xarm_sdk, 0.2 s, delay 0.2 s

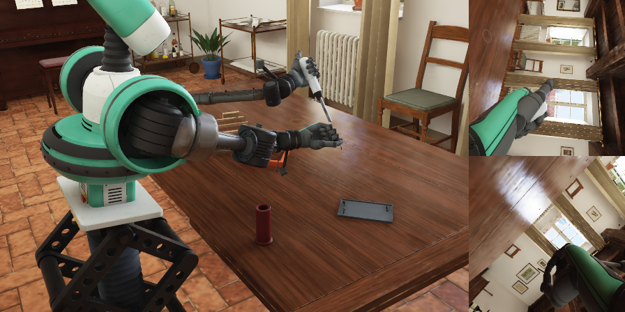R 706 -56 139, 51 -86 8, 86 50 -9, 0, tips 18 41 106, 19 53 107, 7 45 63, -11 43 56, -22 42 51. L 752 123 376, 74 -32 59, -60 -71 37, 0, tips 69 -94 79, 21 -35 77, 5 -28 65, -11 -27 61, -26 -32 68. Base. Camera -230 -1033 706, 44 79 -41, 86 -50 -4
right.set_servo_cartesian([705.7, -56.2, 139.3, -49.9, 83.2, -109.5])
right.set_gripper_position(0)
right.move_thumb(17.9, 40.7, 105.8)
right.move_index(19.0, 52.9, 107.5)
right.move_middle(6.8, 44.7, 62.7)
right.move_ring(-10.6, 43.3, 56.1)
right.move_little(-21.8, 42.1, 51.1)
left.set_servo_cartesian([752.3, 123.5, 376.1, 32.0, -46.3, 115.6])
left.set_gripper_position(0)
left.move_thumb(68.8, -93.9, 78.7)
left.move_index(21.2, -34.5, 76.6)
left.move_middle(5.2, -28.5, 65.4)
left.move_ring(-10.9, -26.9, 61.4)
left.move_little(-26.3, -31.7, 67.7)
base.move(0.0, 0.0, 0.0)

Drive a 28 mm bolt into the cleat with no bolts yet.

right.set_servo_cartesian([718.5, -31.6, 141.5, -59.7, 70.1, -108.4])
right.move_thumb(20.6, 55.6, 96.6)
right.move_index(23.1, 37.9, 95.6)
right.move_middle(6.7, 44.7, 62.7)
right.move_ring(-10.8, 43.5, 55.7)
right.move_little(-21.3, 42.1, 51.1)
left.set_servo_cartesian([752.2, 123.5, 377.0, 32.2, -46.3, 115.4])
left.move_thumb(64.4, -95.4, 80.5)
left.move_index(21.4, -34.6, 71.5)
left.move_middle(5.1, -30.9, 59.4)
left.move_ring(-11.0, -28.1, 56.9)
left.move_little(-26.6, -33.6, 64.5)
base.move(0.0, -0.1, 0.0)
